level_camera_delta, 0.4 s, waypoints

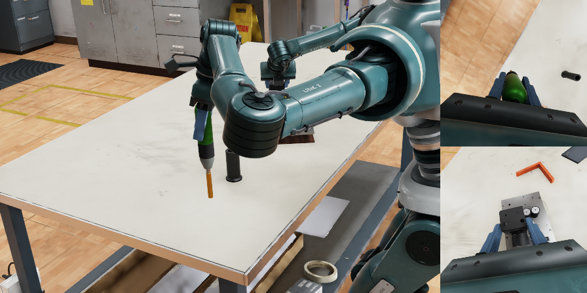R 148 626 1816, 1 71 71, 100 1 -3, 51. L -72 470 1099, -25 97 6, 23 0 97, 34. Base. Camera 776, -3 42 91, 100 7 0

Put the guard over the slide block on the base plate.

R499507500499499499491 L500499500500500500466 B500500500
